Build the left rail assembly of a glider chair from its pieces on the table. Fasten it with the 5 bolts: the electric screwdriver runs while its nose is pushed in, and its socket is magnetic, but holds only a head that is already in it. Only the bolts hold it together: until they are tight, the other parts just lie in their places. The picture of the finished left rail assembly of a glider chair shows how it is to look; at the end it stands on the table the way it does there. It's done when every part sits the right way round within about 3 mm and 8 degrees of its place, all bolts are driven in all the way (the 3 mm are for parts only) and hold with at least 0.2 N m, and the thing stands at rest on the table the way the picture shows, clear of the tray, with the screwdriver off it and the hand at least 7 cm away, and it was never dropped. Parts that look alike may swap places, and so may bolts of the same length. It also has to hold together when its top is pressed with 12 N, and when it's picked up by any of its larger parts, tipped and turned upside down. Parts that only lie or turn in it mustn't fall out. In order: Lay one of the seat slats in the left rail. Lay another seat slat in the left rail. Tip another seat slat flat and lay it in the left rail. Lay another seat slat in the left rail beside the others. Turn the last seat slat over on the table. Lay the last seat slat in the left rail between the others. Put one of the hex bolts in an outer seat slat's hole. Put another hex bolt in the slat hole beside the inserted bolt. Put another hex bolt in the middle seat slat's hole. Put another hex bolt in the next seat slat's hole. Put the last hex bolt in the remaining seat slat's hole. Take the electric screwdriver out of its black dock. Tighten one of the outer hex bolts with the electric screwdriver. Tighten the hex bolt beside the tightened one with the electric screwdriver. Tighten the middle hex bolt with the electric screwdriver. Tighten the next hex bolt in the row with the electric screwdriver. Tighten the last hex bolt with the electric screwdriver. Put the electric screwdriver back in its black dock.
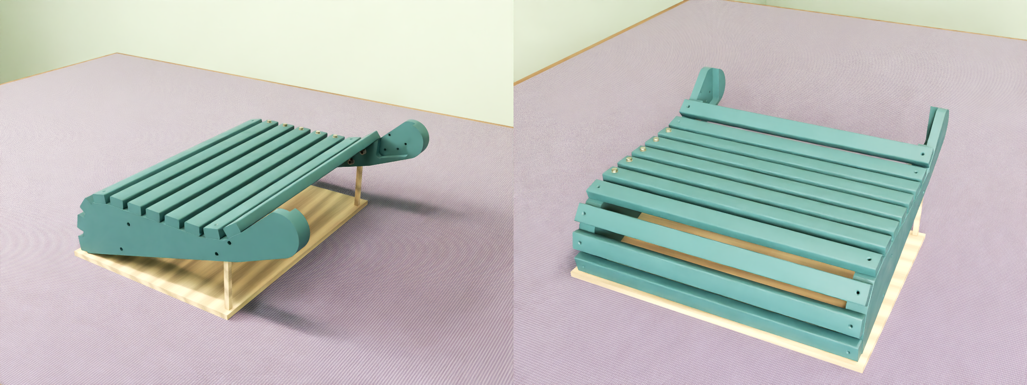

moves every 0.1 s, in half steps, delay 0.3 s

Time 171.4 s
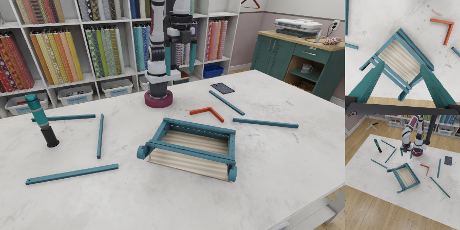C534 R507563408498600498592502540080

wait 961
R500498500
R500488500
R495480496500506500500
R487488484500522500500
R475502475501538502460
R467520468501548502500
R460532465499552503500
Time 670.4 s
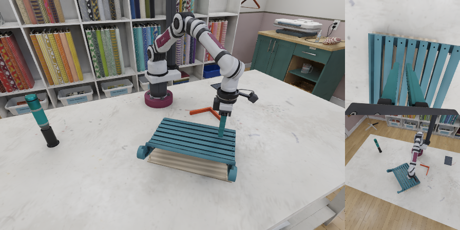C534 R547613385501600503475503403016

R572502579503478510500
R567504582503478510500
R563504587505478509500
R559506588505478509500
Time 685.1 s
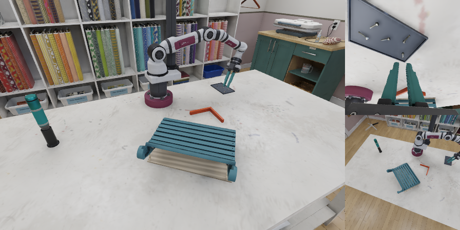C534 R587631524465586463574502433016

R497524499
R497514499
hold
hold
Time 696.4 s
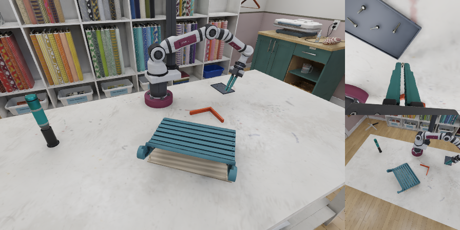C534 R587634513460590485571520432006

R518488411540528481500
R518484411535528476500
R519482410531528474500
R515480406525530471500
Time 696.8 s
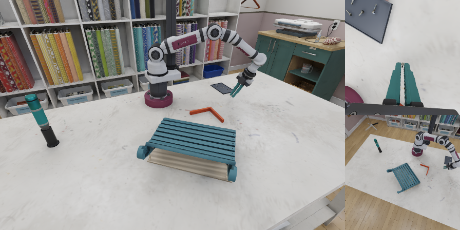C534 R590634495466591524560541431006

R511480403519530472500
R509478399514530472500
R506480399510530472500
R503480401507528471500
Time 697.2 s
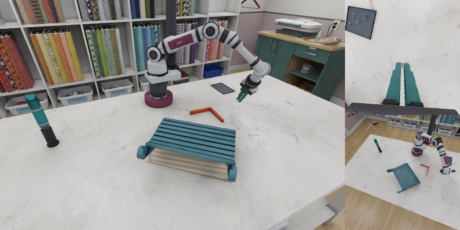C534 R594630475493587549553545428006

R498478401504528473500
R493478399500530475500
R489480399498530476500
R481480399497528477500
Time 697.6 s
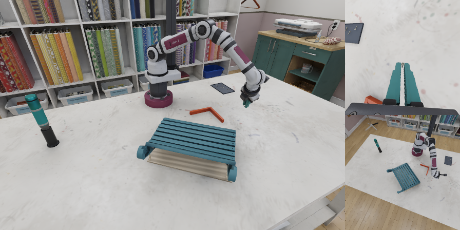C534 R595625453522581554546540421006

R474482398496528480500
R468482399492530481500
R464482404490530482500
R458480407491528484500
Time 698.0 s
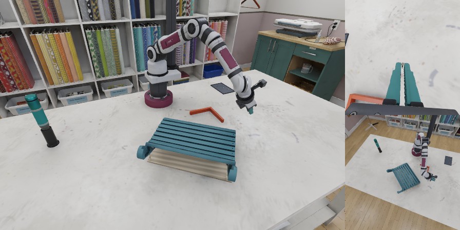C534 R592620431547575546534532412006

R454480407491528487500
R449480410489528488500
R445480411489528488500
R440482414490528490500
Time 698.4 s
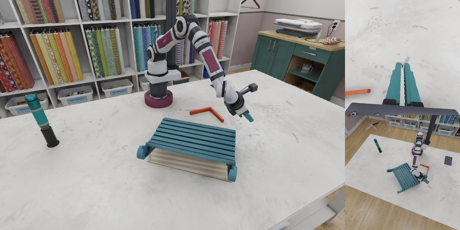C534 R584616410565570530518524404006

R436484416489528492500
R432488421488530495500
R429490424488530495500
R427492428488528495500
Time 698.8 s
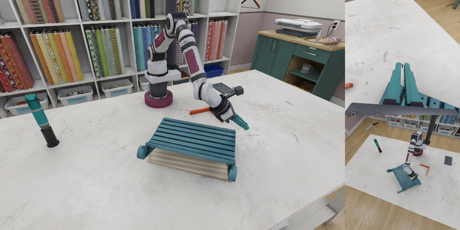C534 R571612391575565510499515401006

R425494434489526497500
R429500445490524499500
R437506455493522499500
R460514472496514500500
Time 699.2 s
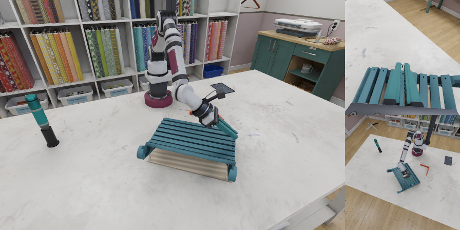C534 R556610375578562488479507403006

R482520487
R494516497
hold
hold
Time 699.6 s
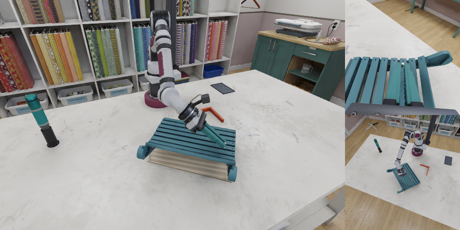C534 R544612366576560475467503406006

hold
hold
hold
hold
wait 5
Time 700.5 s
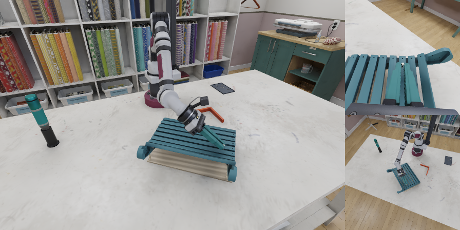C534 R544613366576561475467503406006

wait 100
R502500499
R508500498
R515500494
R521500493
R523500492
R523500492498502501500
R521500493
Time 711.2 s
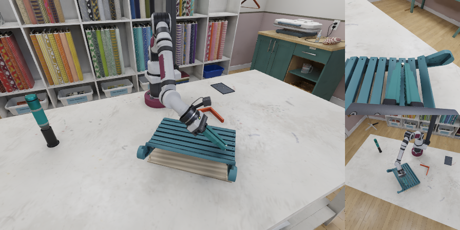C534 R546613365576561475467503406006

R515502494
R510504497
R504506498
R501508497
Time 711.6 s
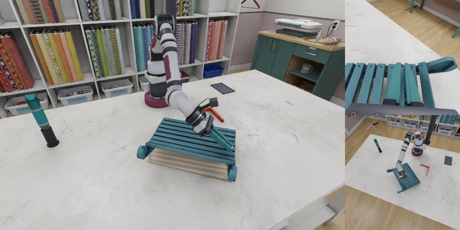C534 R551613364575561475466502406006

R499508498
hold
R498502501
R499504503
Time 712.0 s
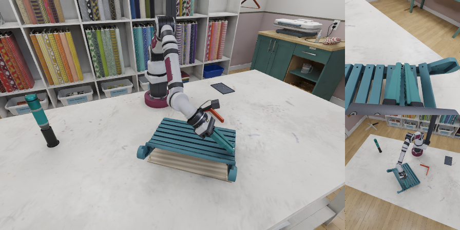C534 R552615363575561475466502406006

hold
R500504500
hold
hold
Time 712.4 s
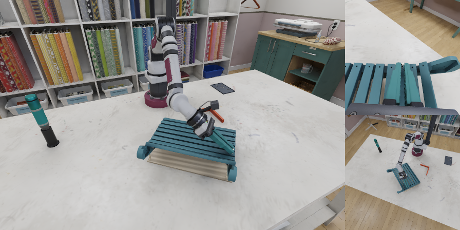C534 R552615363575561474466502406006

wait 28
R500500500500500500514
R500500500500500500505
hold
hold
